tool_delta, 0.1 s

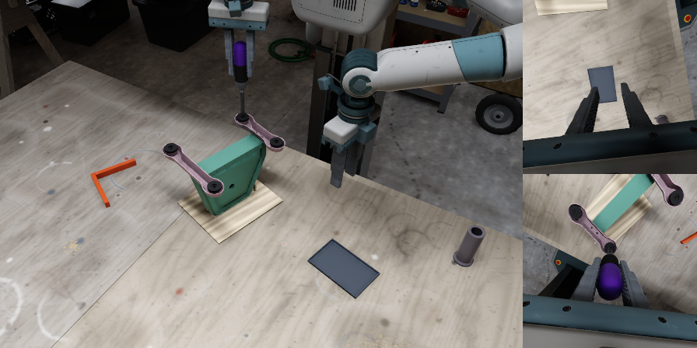R -47 628 1005, 1 100 0, -98 0 19, 33. L 181 729 743, 0 100 0, 70 0 71, 40. Base. Camera 976, 0 70 72, 100 0 0

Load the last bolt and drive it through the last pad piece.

R501501505500500500490 L500500500 B500500500
